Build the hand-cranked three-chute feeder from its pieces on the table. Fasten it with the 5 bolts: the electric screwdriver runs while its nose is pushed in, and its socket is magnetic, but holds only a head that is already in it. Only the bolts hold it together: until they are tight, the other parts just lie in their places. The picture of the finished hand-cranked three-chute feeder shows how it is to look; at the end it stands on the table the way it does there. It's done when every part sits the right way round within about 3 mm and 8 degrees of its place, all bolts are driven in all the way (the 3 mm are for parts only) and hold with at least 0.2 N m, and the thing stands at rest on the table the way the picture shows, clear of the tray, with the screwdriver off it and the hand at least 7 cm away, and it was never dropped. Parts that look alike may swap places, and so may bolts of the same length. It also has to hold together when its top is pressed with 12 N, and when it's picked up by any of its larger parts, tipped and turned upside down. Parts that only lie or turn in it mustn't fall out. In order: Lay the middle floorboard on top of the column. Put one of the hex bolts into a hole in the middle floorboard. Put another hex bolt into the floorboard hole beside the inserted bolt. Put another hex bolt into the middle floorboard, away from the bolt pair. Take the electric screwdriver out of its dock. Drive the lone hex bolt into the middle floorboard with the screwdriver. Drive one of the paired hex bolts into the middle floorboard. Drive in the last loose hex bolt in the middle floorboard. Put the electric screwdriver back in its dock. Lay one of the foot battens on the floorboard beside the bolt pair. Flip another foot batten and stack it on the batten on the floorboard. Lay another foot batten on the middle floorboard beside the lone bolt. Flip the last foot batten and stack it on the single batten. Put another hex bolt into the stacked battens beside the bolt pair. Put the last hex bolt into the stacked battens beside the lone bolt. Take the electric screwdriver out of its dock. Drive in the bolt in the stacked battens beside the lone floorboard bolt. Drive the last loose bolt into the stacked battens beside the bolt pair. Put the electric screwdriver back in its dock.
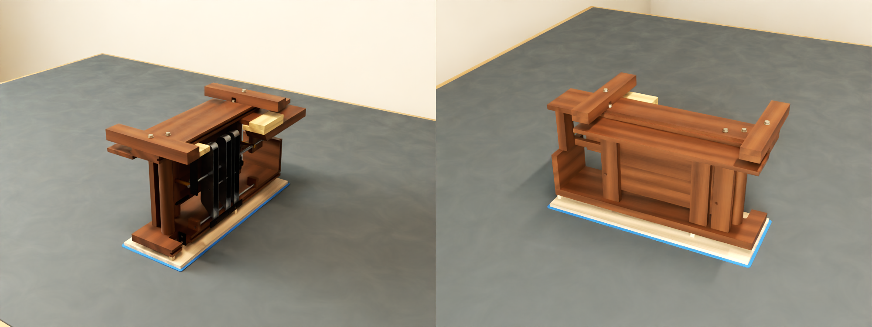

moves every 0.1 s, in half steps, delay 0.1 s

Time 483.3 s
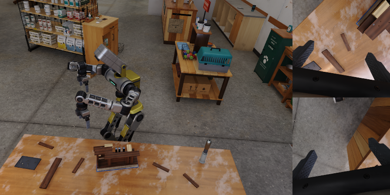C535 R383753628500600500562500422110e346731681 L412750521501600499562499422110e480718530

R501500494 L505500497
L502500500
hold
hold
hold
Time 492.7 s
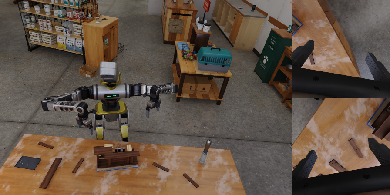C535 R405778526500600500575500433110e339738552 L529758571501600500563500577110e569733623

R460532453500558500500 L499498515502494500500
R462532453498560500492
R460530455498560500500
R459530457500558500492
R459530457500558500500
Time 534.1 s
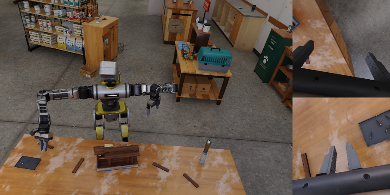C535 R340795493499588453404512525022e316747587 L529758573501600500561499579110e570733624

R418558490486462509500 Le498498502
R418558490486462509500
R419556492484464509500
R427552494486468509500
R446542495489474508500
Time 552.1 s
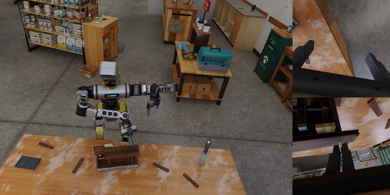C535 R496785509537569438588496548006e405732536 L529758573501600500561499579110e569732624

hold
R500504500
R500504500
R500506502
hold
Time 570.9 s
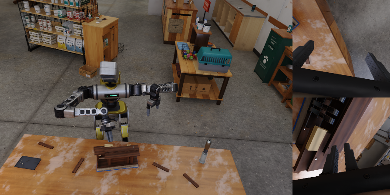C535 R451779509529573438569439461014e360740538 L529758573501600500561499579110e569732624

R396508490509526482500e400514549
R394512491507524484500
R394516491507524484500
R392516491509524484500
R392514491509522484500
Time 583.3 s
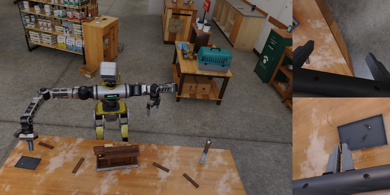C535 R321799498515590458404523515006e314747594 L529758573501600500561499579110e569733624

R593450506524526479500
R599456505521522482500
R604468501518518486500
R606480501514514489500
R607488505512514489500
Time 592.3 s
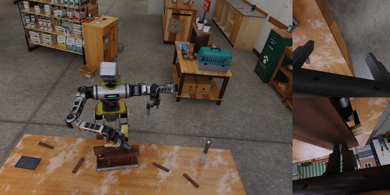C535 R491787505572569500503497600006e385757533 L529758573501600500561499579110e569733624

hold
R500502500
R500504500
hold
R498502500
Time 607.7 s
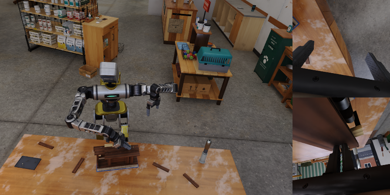C535 R491788505572569501503497600006e385758533 L529758573501600500561499579110e569733624

R500500500500500500508
hold
hold
R498496500
R494486499
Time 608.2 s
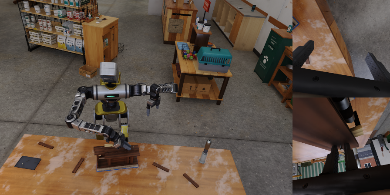C535 R490788505572569501502497600014e385757533 L529758573501600500561499579110e569733624

R489476498
R487468496
R481470498496496503500
R471482500491490506500
R455492499484482509500
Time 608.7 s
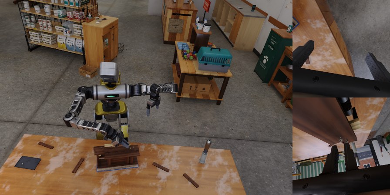C535 R486781505571571501499500600014e381754533 L529758573501600500561499579110e569733624

R432498497473474516500
R414500497466466521500
R403498495462462524500
R399496496462460524500
R395498497462460522500
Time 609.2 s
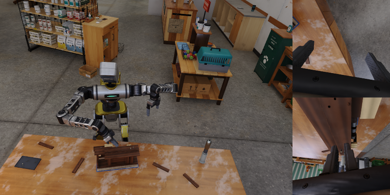C535 R463780504557582496467527590014e367749536 L529758573501600500561499579110e569733624

R393500497466464521500
R391504496471470518500
R393508493476476515500
R392512489482482512500
R393512487484484509500
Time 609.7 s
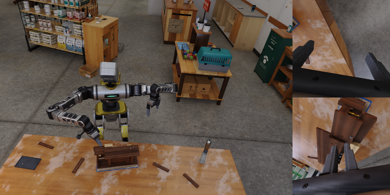C535 R433782502546588487440541569014e347748545 L529758573501600500561499579110e569733624

R394510491486484509500
R393510495486486509500
R391512494486486509500
R388512490486484509508
R391510487486484509500
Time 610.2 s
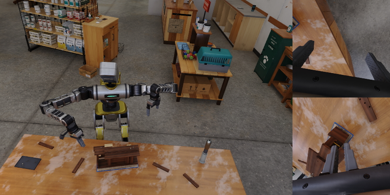C535 R407784500542589482429544555014e333750557 L529758573501600500561499579110e569733624

R391510487486486509500e458492555
R389510488486486509500
R388508490486484509500
R390510492486484509500
R391510494484486509500
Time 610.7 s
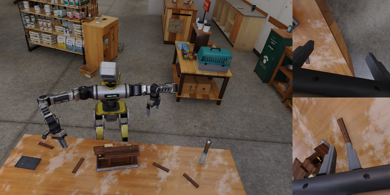C535 R374787497537589474418545536022e321749575 L529758573501600500561499579110e569733624

R391512496484486509500
R389512498486484509500
R391510497486484509500
R393510495482484512500
R398518492478480513500
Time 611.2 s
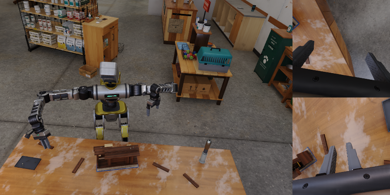C535 R344790496534588466410541517022e316748586 L529758573501600500561499579110e569733624

R402528489475476515500
R406542490471470518500
R409552492466466521500
R411560494464464522500
R411564494464464522500
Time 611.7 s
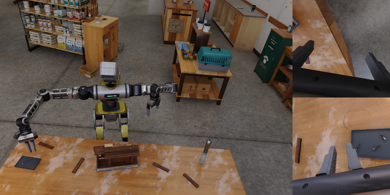C535 R319802494532581451405526481022e315747591 L529758573501600500561499579110e569733624

R417562492464464522500
R427552490466466521500
R441542491473472518500
R459538490480482512500
R483542487489490506500
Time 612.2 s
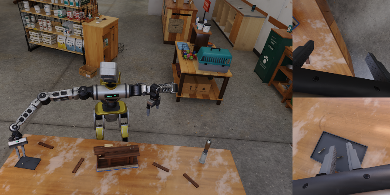C535 R301815492534572440412503453022e317751585 L529758573501600500561499579110e569733624

R499542484
R504534487
R502520491
R501508496
hold
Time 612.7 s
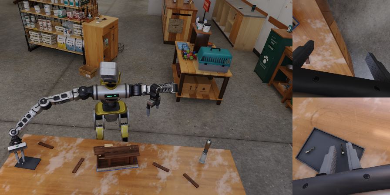C535 R301823489535571439413500451022e320757577 L529758573501600500561499579110e569733624

R500500500
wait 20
R500506500
R500512500500502500494
R500516500
R502514500
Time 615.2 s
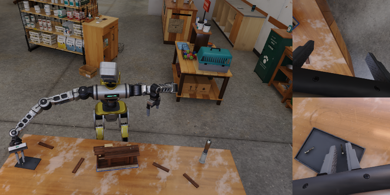C535 R301824489534571438413500452016e320758577 L529758573501600500561499579110e569733624

R502512498
R500512500
R500510500
R498506500
hold
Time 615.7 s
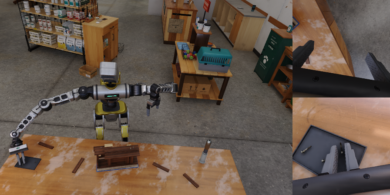C535 R301827488534571438412500452016e321759576 L529758573501600500561499579110e569733624

hold
hold
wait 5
R500506500500500502484
hold
hold
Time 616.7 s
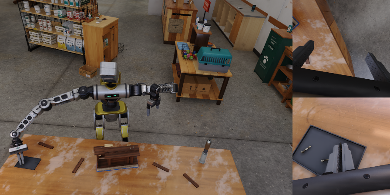C535 R301827488534571438412499452006e321759576 L529758573501600500561499579110e569733624

R500506500502500500500
hold
hold
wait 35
R501496504
R500482508
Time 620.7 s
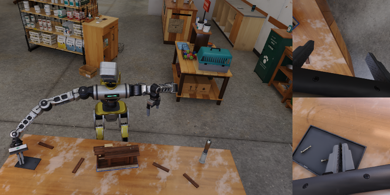C535 R301827489534571438412500452006e321760576 L529758573501600500561499579110e569733624

R500462508
R502450510498496502500
R514450507496488509500
R529454504493478518500
R546448505489468527500
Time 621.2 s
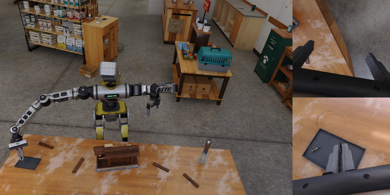C535 R303817491534571439416495447006e318753583 L529758573501600500561499579110e569733624

R559436509486460533500
R565428507485456538500
R566430503485454538500
R567432501485454538500
R569430500485454538500
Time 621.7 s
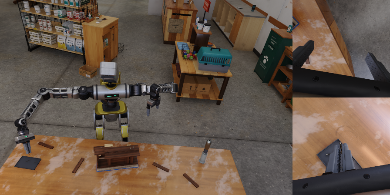C535 R319799492533575442449463423006e315746593 L529758573501600500561499579110e569733624

R574438501487458535500
R580450500488462531500
R592468502489466527500
R605478503492472522500
R609484504492474522500
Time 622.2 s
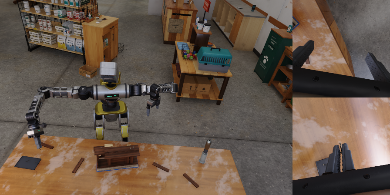C535 R344785493530578445496443418006e314745594 L529758573501600500561499579110e569733624

R607486505492474522500
R607488507492476520500
R608488509491476518500
R608490509492474520500
R605490505492474520500e523516434
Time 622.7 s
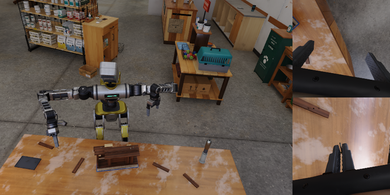C535 R374782495527579445526439425006e317749583 L529758573501600500561499579110e569733624

R607490505492476520500
R609488506492476520500e539510421
R609486506492476522500
R607484507492476522500
R606490507492474520500
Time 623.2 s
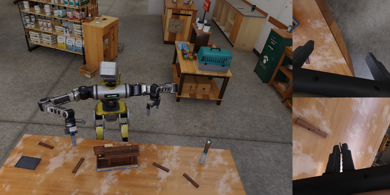C535 R403778496524580445554442439006e329752561 L529758573501600500561499579110e569733624

R602492508492474520500
R595496507491470524500
R589500506488466531500
R580502504486460533500
R572504502485456536500e565480460
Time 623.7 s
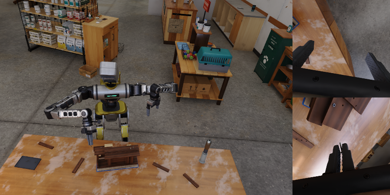C535 R426777498520580444579453462006e345752546 L529758573501600500561499579110e569733624

R567504501485456538500
R567504501485456538500
R566506503485454538500
R562506506485456538500
R552504506488464531500
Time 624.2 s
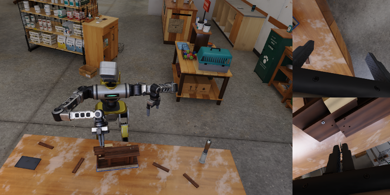C535 R444778498516579440598483505006e363747537 L529758573501600500561499579110e569732624

R541504502490472522500
R524514499495482513500
R508528500497492507500
R500528502
R498520500
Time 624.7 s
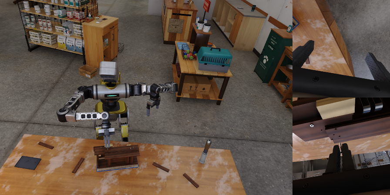C535 R452783499515577438597500524006e372745534 L529758573501600500561499579110e569732624

R498512498
hold
hold
hold
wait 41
R502502500501500496500
